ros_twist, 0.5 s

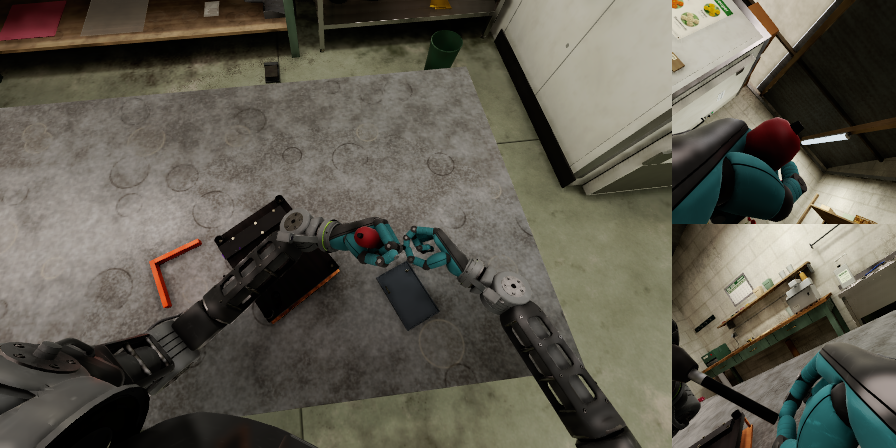R 435 -43 124, -35 88 -33, 88 43 19, 0, tips 18 42 105, 20 52 107, 7 45 63, -10 43 56. L 336 -29 290, -54 -82 19, -77 39 -51, 0, tips 35 -64 103, 20 -38 68, 6 -37 67, -10 -34 61. Base. Camera 211 22 737, 33 14 -93, 40 -92 0

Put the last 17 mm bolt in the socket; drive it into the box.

right_twist: {linear: {x: 0.004, y: -0.011, z: 0.004}, angular: {x: 0.00, y: 0.00, z: 0.00}}
right_gripper: {position: 0.000}
right_thumb: {thumb_x: 0.000, thumb_y: -0.005, thumb_z: 0.003}
right_index: {index_x: -0.001, index_y: 0.005, index_z: 0.003}
right_middle: {middle_x: 0.000, middle_y: -0.001, middle_z: 0.005}
right_ring: {ring_x: 0.000, ring_y: -0.002, ring_z: 0.003}
left_twist: {linear: {x: -0.004, y: 0.007, z: 0.013}, angular: {x: 0.00, y: 0.00, z: 0.00}}
left_gripper: {position: 0.000}
left_thumb: {thumb_x: 0.000, thumb_y: 0.000, thumb_z: 0.000}
left_index: {index_x: 0.000, index_y: 0.000, index_z: 0.000}
left_middle: {middle_x: 0.000, middle_y: 0.000, middle_z: 0.000}
left_ring: {ring_x: 0.000, ring_y: 0.000, ring_z: 0.000}
cmd_vel: {linear: {x: 0.000, y: 0.000}, angular: {z: 0.000}}
